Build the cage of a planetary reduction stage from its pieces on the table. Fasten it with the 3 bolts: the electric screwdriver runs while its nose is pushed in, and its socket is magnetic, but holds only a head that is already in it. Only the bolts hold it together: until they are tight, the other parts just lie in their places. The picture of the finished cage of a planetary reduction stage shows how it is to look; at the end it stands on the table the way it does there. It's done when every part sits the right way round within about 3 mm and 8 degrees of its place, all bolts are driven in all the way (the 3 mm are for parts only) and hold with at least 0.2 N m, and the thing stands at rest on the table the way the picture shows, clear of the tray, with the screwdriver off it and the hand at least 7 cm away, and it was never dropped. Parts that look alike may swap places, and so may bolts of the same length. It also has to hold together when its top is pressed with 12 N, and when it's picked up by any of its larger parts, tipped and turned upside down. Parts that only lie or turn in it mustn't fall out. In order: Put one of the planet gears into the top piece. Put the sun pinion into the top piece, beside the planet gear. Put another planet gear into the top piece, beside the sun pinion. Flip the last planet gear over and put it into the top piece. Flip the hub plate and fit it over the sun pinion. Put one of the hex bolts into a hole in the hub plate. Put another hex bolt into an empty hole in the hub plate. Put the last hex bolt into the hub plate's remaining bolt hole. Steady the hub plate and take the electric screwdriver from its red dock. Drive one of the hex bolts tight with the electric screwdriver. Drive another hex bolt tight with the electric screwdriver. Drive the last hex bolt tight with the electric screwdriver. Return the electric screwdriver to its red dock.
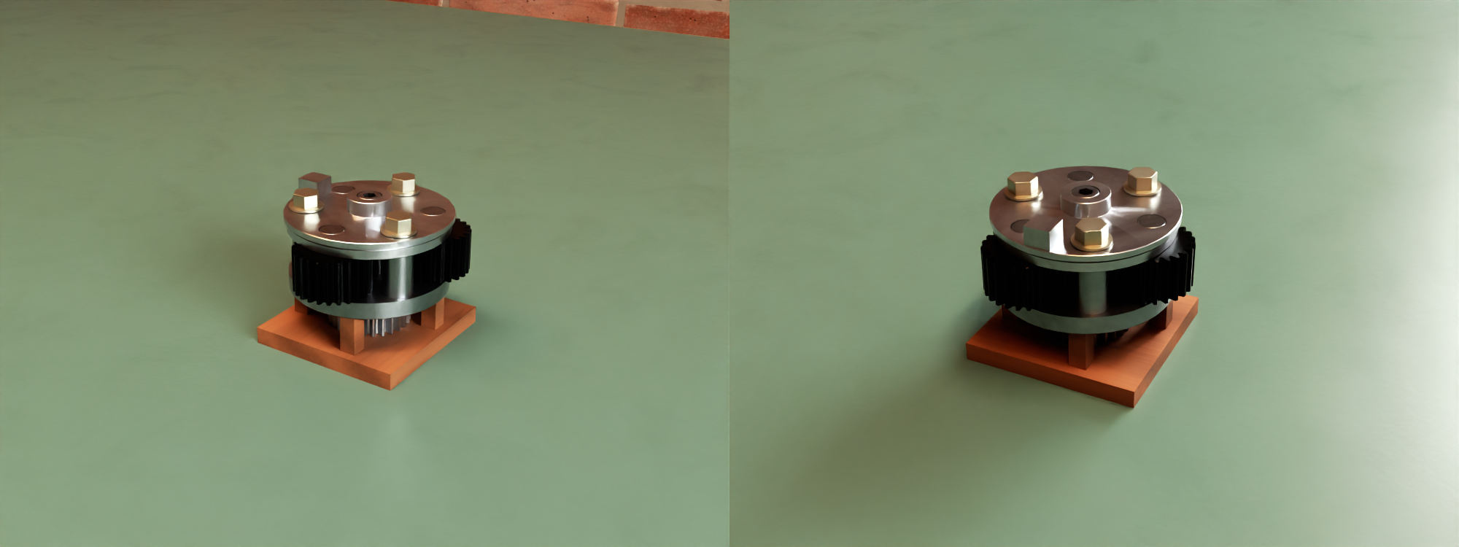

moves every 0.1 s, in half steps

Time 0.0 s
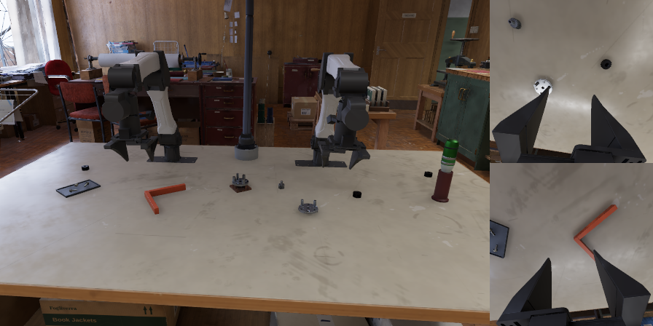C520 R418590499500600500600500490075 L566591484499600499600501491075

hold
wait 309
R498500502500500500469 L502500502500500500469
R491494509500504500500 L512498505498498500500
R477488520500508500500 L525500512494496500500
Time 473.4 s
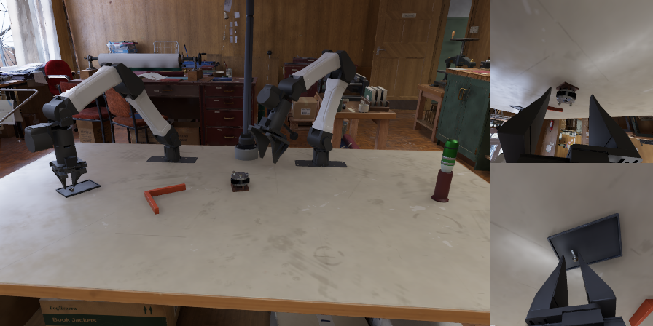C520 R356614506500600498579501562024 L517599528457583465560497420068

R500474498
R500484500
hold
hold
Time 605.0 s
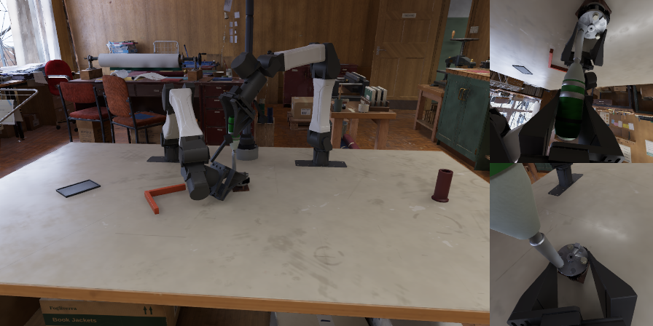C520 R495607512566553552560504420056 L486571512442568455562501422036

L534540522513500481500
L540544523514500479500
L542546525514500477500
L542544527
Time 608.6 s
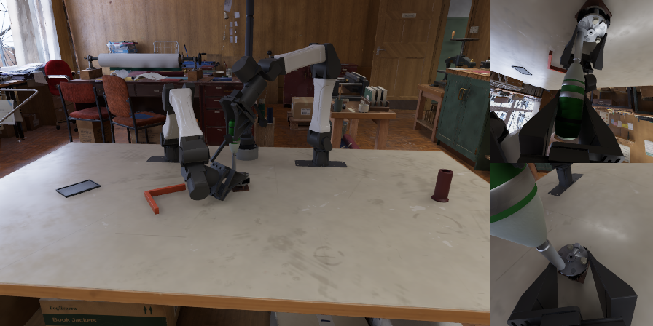C520 R495607512566553552560504420056 L486574512442568455563502422036

L546546529
hold
hold
L544544529516504473500
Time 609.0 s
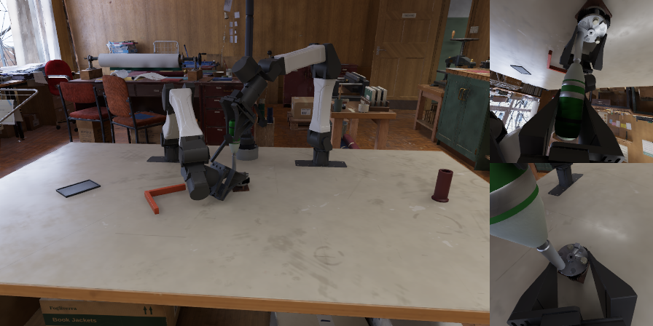C520 R495607512566553552560504420056 L486574512442568454563502423036

hold
hold
hold
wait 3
L536534523512502479500
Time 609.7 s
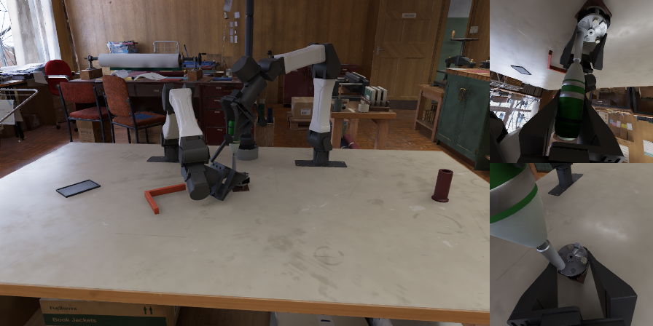C520 R495607512566553552560504420056 L486574512442568455563502422036

L519516513507502487500
L504498504502502494500
L492482495498502502500
L483470489495502508500
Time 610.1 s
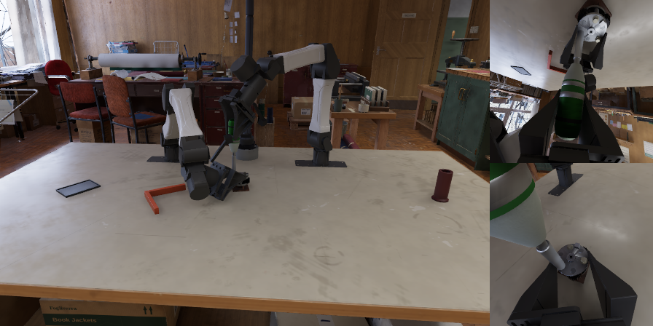C520 R495607512566553552560504420056 L486573511442568454563502423036

L479462488491502513500
L481460487
L485464493495502508500
L494466494
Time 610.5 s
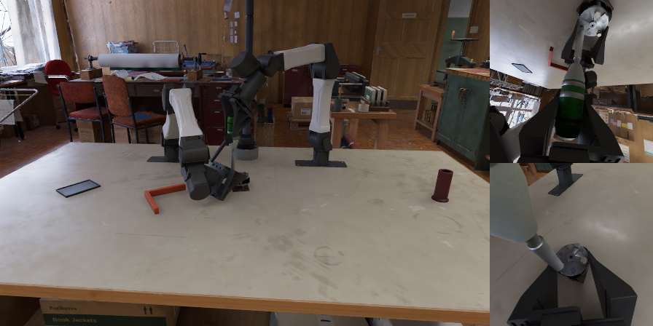C520 R495607512566553552560504420056 L485569511441567454563502422036

L502468494493500509500
L511470489489500513500
L521476484485502519500
L529482482484502523500
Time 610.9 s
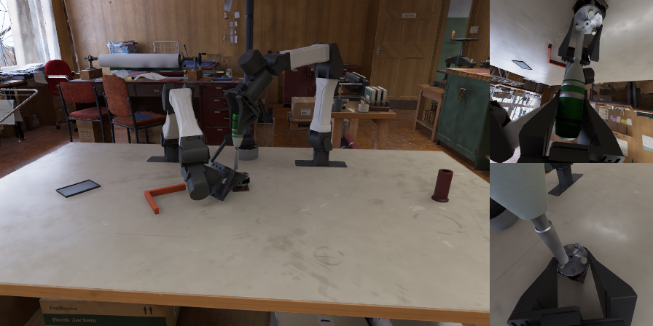C520 R495607512566553552560504420056 L490568510438562452563502422036

L533482481482502523500
L525482482484500521500
L513480483485500519500
L501478486
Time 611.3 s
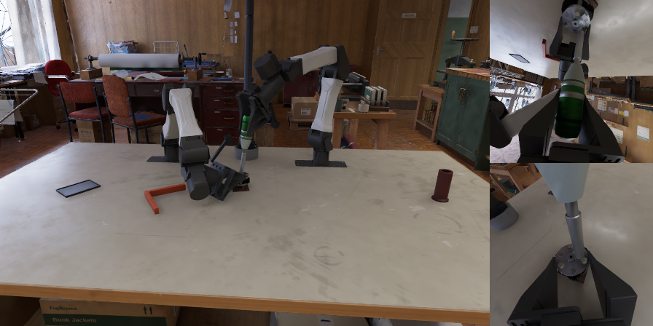C520 R495607512566553552560504420056 L496569508434555448563502423036

L493476490
hold
L487476491
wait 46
L487478489
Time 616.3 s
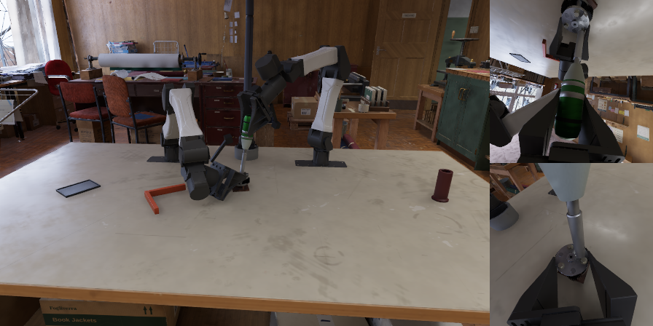C520 R495607512566553552560504420056 L497569508434555448563502423036

L487480487
L485482487
L485482487
L485484487
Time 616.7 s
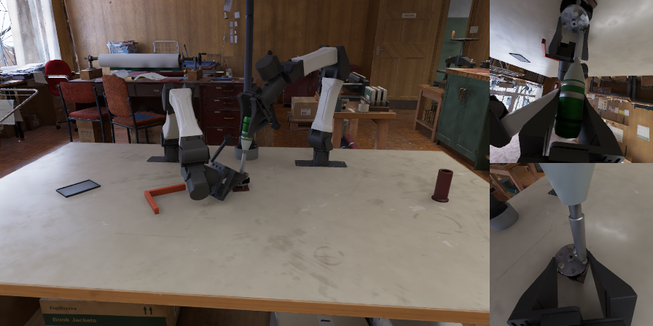C520 R495607512566553552560504420056 L497569507434554448563503423036

L485486489
hold
L483482491
L481480489
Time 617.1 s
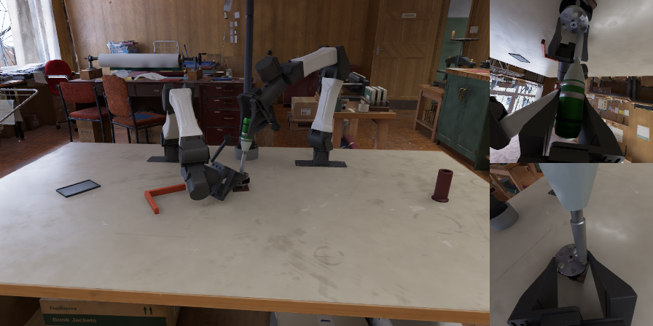C520 R495607512566553552560504420056 L496570507434554448563503422036

L479480486494502506500
L477482484498502500500
L473486482502502494500
L470486478503502490500
